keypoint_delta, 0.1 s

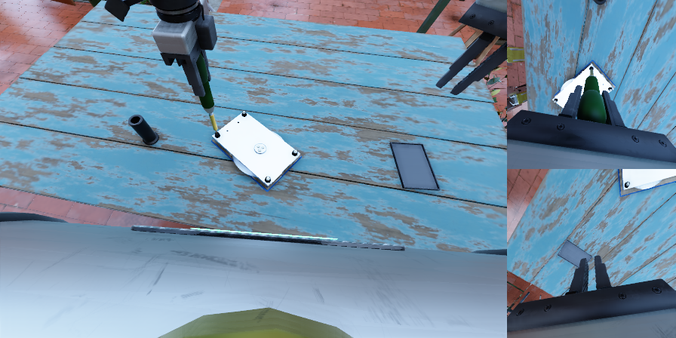R 322 209 257, 0 100 0, -72 0 70, 13. L -106 266 327, 1 100 0, 17 -1 99, 34. Base. Head 4 64. Camera 1242, 0 90 44, 100 0 0

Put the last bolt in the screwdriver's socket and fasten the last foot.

R500500500 L500504500494500466506500534 B500500500
